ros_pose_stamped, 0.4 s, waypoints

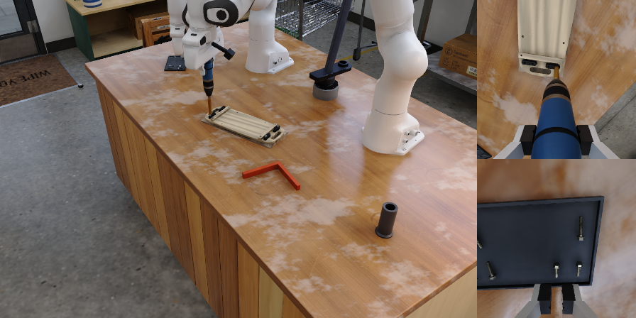R 316 -617 35, -1 1 -100, -61 -80 0, 10. L 482 -95 215, -1 3 -100, 87 49 1, 37. Camera 1173 1180 917, -43 -67 -60, -84 55 -2
right_pose: {position: {x: 0.3163, y: -0.6175, z: 0.0349}, orientation: {x: -0.947, y: 0.320, z: 0.008, w: 0.002}}
right_gripper: {position: 0.0097}
left_pose: {position: {x: 0.4816, y: -0.0946, z: 0.2152}, orientation: {x: -0.504, y: -0.864, z: -0.012, w: 0.012}}
left_gripper: {position: 0.0368}

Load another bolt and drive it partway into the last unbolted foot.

right_pose: {position: {x: 0.3163, y: -0.6176, z: 0.0274}, orientation: {x: -0.949, y: 0.316, z: 0.008, w: 0.002}}
right_gripper: {position: 0.0098}
left_pose: {position: {x: 0.4816, y: -0.0946, z: 0.2132}, orientation: {x: -0.503, y: -0.864, z: -0.010, w: 0.011}}
left_gripper: {position: 0.0000}
